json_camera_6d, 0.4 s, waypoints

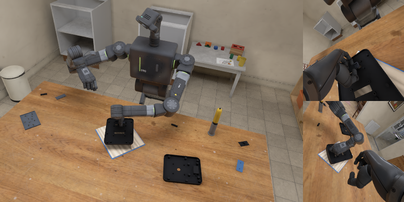R -352 -71 1336, -7 76 64, 69 50 -52, 15, tips 17 26 107, 17 69 108, 6 43 74, -10 40 66, -21 39 60. L -192 140 1449, -7 76 64, 5 65 -76, 6, tips 18 -32 106, 18 -61 108, 7 -45 63, -10 -43 56, -22 -42 51. Base. Camera 1126, 7 -76 -65
{"right": {"position": [-0.352, -0.071, 1.336], "rotation": [0.721, -0.410, 0.560, 0.690, 0.503, -0.521], "gripper": 0.015, "thumb": [0.017, 0.026, 0.107], "index": [0.017, 0.069, 0.108], "middle": [0.006, 0.043, 0.074], "ring": [-0.010, 0.040, 0.066], "little": [-0.021, 0.039, 0.060]}, "left": {"position": [-0.192, 0.140, 1.449], "rotation": [0.997, 0.022, 0.080, 0.047, 0.646, -0.762], "gripper": 0.006, "thumb": [0.018, -0.032, 0.106], "index": [0.018, -0.061, 0.108], "middle": [0.007, -0.045, 0.063], "ring": [-0.010, -0.043, 0.056], "little": [-0.022, -0.042, 0.051]}, "base": [0.000, 0.000, 0.000]}

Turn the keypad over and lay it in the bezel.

{"right": {"position": [-0.352, -0.071, 1.336], "rotation": [0.721, -0.410, 0.560, 0.690, 0.503, -0.520], "gripper": 0.015, "thumb": [0.017, 0.026, 0.107], "index": [0.017, 0.069, 0.108], "middle": [0.006, 0.043, 0.074], "ring": [-0.010, 0.040, 0.066], "little": [-0.021, 0.040, 0.059]}, "left": {"position": [-0.192, 0.148, 1.459], "rotation": [0.997, 0.027, 0.073, 0.038, 0.646, -0.762], "gripper": 0.000, "thumb": [0.018, -0.034, 0.105], "index": [0.019, -0.055, 0.105], "middle": [0.007, -0.045, 0.063], "ring": [-0.010, -0.043, 0.055], "little": [-0.021, -0.041, 0.051]}, "base": [0.000, 0.000, 0.000]}
